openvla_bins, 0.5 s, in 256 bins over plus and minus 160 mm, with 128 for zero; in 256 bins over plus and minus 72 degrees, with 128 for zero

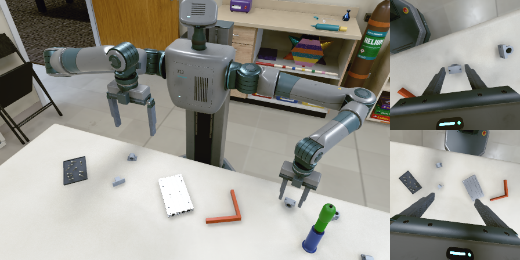R -210 -11 932, -1 78 63, 94 22 -26, 128. L 371 269 1031, 0 78 63, 87 31 -39, 62. Base. Camera 889, 1 -78 -63

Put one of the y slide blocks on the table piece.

128 128 128 128 128 128 255 128 129 129 128 128 128 44 128 128 128
